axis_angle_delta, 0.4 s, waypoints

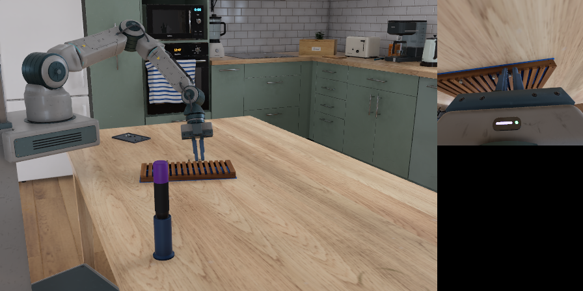R 450 -310 34, -21 -38 -90, 79 -61 7, 10. Base. Camera -593 -1488 513, 67 69 -27, 72 -69 0

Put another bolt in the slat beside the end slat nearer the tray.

position: 0.0 0.6 2.0; rotation: 0.58 -0.59 0.57 0.9
base: 0.0 0.0 0.0
